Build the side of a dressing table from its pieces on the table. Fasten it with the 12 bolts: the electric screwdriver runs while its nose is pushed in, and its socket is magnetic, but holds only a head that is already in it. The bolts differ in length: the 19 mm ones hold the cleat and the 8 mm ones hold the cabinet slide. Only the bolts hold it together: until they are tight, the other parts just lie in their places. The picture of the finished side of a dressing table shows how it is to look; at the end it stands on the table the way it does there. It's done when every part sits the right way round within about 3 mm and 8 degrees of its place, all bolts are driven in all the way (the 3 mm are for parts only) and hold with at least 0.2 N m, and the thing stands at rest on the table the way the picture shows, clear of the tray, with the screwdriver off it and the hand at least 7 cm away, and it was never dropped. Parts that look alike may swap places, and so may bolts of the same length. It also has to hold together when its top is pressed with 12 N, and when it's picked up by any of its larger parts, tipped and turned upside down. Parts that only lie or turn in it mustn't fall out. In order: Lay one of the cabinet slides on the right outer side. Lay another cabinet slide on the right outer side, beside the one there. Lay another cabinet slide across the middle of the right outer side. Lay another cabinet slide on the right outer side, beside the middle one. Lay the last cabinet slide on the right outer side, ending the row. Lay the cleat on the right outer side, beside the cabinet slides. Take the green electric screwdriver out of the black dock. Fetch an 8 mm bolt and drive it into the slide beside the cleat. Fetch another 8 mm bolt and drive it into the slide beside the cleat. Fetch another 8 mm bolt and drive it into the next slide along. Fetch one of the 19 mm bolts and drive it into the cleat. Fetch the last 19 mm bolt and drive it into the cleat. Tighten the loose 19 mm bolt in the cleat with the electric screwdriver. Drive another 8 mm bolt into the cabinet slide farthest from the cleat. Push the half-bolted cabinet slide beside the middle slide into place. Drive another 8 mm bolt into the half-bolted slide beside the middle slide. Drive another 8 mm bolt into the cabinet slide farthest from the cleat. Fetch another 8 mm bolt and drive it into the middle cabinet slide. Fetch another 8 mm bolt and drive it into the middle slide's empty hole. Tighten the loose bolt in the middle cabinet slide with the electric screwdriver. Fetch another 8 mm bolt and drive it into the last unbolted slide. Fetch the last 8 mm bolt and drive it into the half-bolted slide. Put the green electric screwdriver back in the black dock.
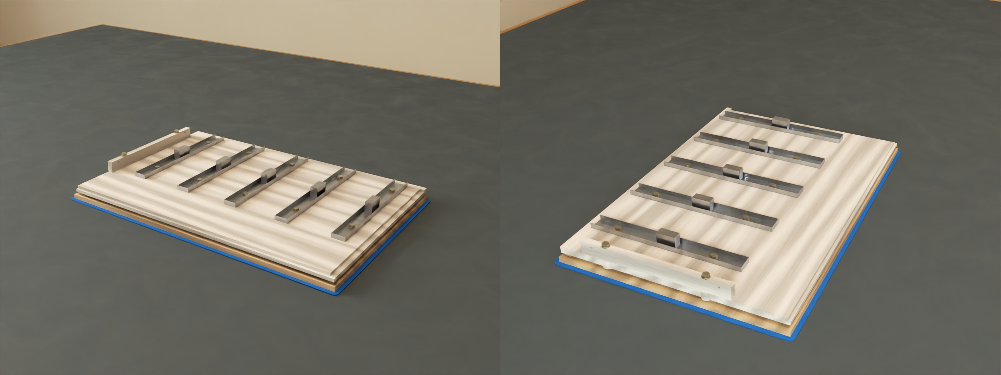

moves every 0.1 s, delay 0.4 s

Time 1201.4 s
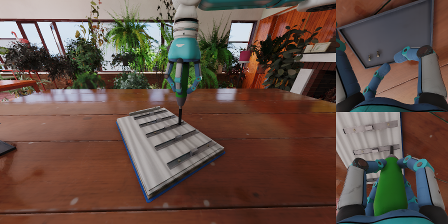C525 R508520332499600501594501466026t500480622i520500622m500519622r479500622e580464326 L372547296499600500598501518014t500514611i596500609m500487611r406500610e367478226 E476525

Rt501530479i460499465m504461468
Rt501530479i460499465m504461468
R500502499t501530480m504461469r539499468
Rt501530480i460499466m504461469r539499468
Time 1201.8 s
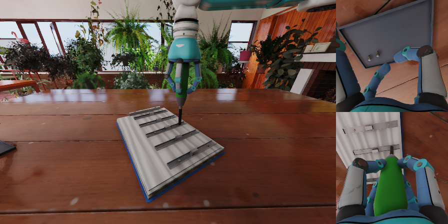C525 R508520332499600501594501466026t500480622i520500622m500519622r479500622e580464326 L372547296499600500598501518014t500514611i596500609m500487611r406500610e367478226 E476525

R501502499t501530480i460499466m504461469r539499468
R501502499500500500500t501530480i460499467m504461469r539499468
Rt501530480i460499466m504461469r539499468
Rt501530480i460499466m504461469r539499468
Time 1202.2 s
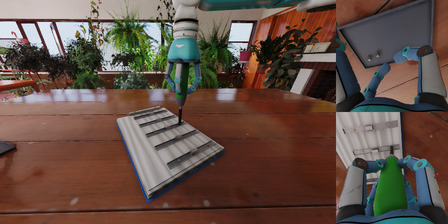C525 R507520332499600501594501466026t500480622i520500622m500519622r480500622e580464326 L372547296499600500598501518014t500514611i596500609m500487611r406500610e367478226 E476525

Rt501530480i460499466m504461469r539499468
Rt501530480i460499466m504461469r539499468
Rt501530480i460499466m504461469r539499468
Rt501530480i460499466m504461469r539499468
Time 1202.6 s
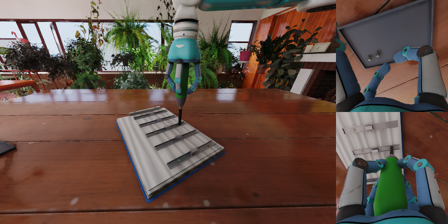C525 R507521332499600501594501466026t500480622i520500622m500519622r479500622e580464326 L372547296499600500598501518014t500514611i596500609m500487611r406500610e367478226 E476525

Rt501530480i460499466m504461469r539499468
Rt501530480i460499466m504461469r539499468
Rt501530480i460499466m504461469r539499468
Rt501530480i460499466m504461469r539499468
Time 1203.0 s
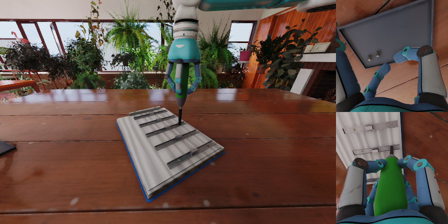C525 R507521332499600501594501466026t500480622i520500622m500519622r479500622e580464326 L372547296499600500598501518014t500514611i596500609m500487611r406500610e367478226 E476525

Rt501530480i460499466m504461469r539499468
Rt501530480i460499466m504461469r539499468
Rt501530480i460499466m504461469r539499468
Rt501530480i460499466m504461469r539499468
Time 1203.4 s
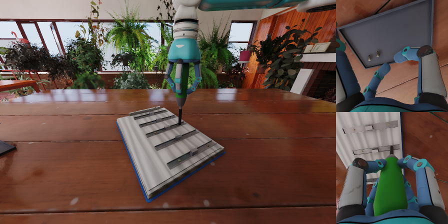C525 R507521332499600501594501466026t500480622i520500622m500519622r479500622e580464326 L372547296499600500598501518014t500514611i596500609m500487611r406500610e367478226 E476525

Rt501530480i460499466m504461469r539499468
Rt501530480i460499466m504461469r539499468
Rt501530480i460499466m504461469r539499468
Rt501530480i460499466m504461469r539499468
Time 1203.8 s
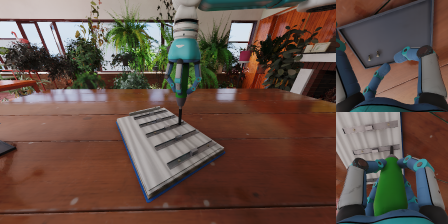C525 R507521332499600501594501466026t500480622i520500622m500519622r479500622e580464326 L372547296499600500598501518014t500514611i596500609m500487611r406500610e367478226 E476525

Rt501530480i460499466m504461469r539499468
Rt501530480i460499466m504461469r539499468
Rt501530480i460499466m504461469r539499468
Rt501530480i460499466m504461469r539499468
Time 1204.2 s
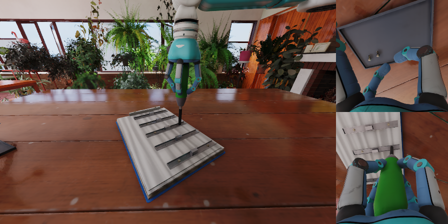C525 R507521332499600501594501466026t500480622i520500622m500519622r479500622e580464326 L372547296499600500598501518014t500514611i596500609m500487611r406500610e367478226 E476525

Rt501530480i460499466m504461469r539499468
Rt501530480i460499466m504461469r539499468
Rt501530480i460499466m504461469r539499468
Rt501530480i460499466m504461469r539499468
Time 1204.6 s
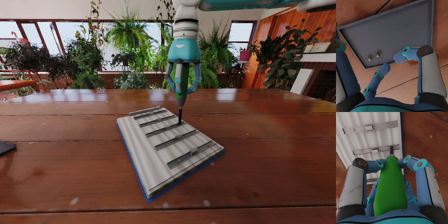C525 R507521332499600501594501466026t500480622i520500622m500519622r479500622e580464326 L372547296499600500598501518014t500514611i596500609m500487611r406500610e367478226 E476525

Rt501530480i460499466m504461469r539499468
Rt501530480i460499466m504461469r539499468
Rt501530480i460499466m504461469r539499468
Rt501530480i460499466m504461469r539499468
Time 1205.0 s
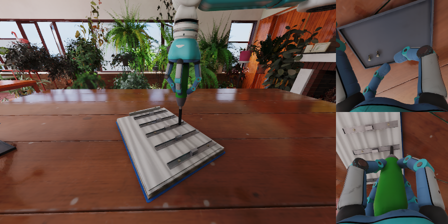C525 R507521332499600501594501466026t500480622i520500622m500519622r479500622e580464326 L372547296499600500598501518014t500514611i596500609m500487611r406500610e367478226 E476525

Rt501530480i460499466m504461469r539499468
Rt501530480i460499466m504461469r539499468
Rt501530480i460499466m504461469r539499468
Rt501530480i460499466m504461469r539499468
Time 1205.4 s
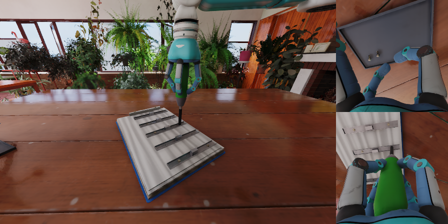C525 R507521332499600501594501466026t500480622i520500622m500519622r479500622e580464326 L372547296499600500598501518014t500514611i596500609m500487611r406500610e367478226 E476525

Rt501530480i460499466m504461469r539499468
Rt501530480i460499466m504461469r539499468
Rt501530480i460499466m504461469r539499468
Rt501530480i460499466m504461469r539499468
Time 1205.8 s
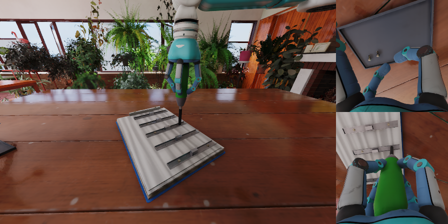C525 R507521332499600501594501466026t500480622i520500622m500519622r479500622e580464326 L372547296499600500598501518014t500514611i596500609m500487611r406500610e367478226 E476525

Rt501530480i460499466m504461469r539499468
Rt501530480i460499466m504461469r539499468
Rt501530480i460499466m504461469r539499468
Rt501530480i460499466m504461469r539499468
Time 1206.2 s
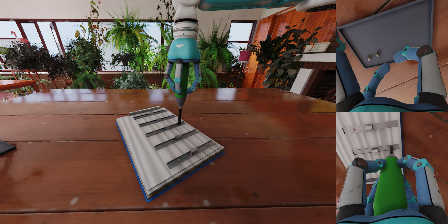C525 R507521332499600501594501466026t500480622i520500622m500519622r479500622e580464326 L372547296499600500598501518014t500514611i596500609m500487611r406500610e367478226 E476525

R501500499t501530480i460499466m504461469r539499468
R501496499t501530479i460499466m504461468
R501492499t501530480i460499466m504461469
R501488499t501530479m504461468
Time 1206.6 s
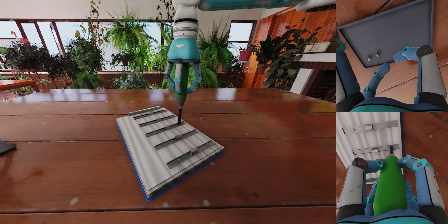C525 R507521332499600501594501466026t500480622i520500622m500519622r479500622e580464326 L372547296499600500598501518014t500514611i596500609m500487611r406500610e367478226 E476525

R497482497t501530479i459499465m504461468r539499467
R490482491t501530479m504461468r539499467
R482485486t501530480i460499466m504461469
R476492482t501530479i460499466m504461468
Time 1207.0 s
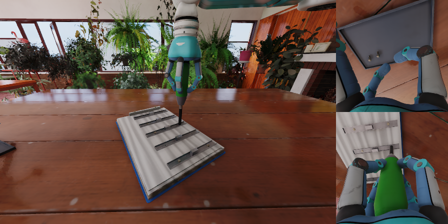C525 R508519331499600500594501466026t500480622i520500622m500519622r479500622e580464326 L372547296499600500598501518014t500514611i596500609m500487611r406500610e367478226 E476525

R473497480t501530479m504461468
R473500480t501530479i460499465m504461468
R475500482t501530479m504461468 L501498499
R480499485t501530479m504461468
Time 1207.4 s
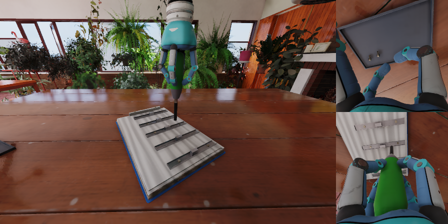C525 R502513327499600500594501466026t500480622i520500622m500519622r479500622e576461326 L372547296499600500598501518014t500514611i596500609m500487611r406500610e367477226 E476525

R488498489t501530480i460499466m504461469
Rt501530480i460499466m504461469
Rt501530479m504461468
R500498499t501530479m504461468
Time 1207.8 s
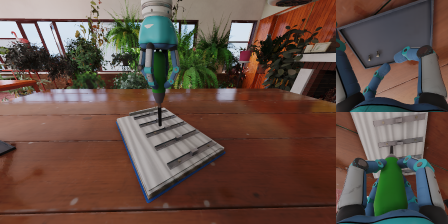C525 R491514319499600501594501466026t500480622i520500622m500519622r479500622e564461327 L372547296499600500598501518014t500514611i596500609m500487611r406500610e367477226 E476525

Rt501530479m504461468
Rt501530479m504461468
Rt501530479m504461468
Rt501530479m504461468
